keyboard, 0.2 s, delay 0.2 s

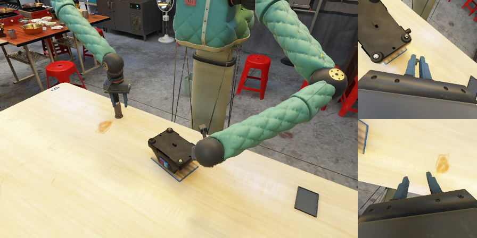R -272 615 932, 0 100 0, -100 0 0, 46. L 123 638 626, 13 74 67, 99 -9 -9, 11. Camera 797, 1 60 80, 100 -2 0

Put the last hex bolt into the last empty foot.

L> a41 r3 w11 i5 e1 j1 x11
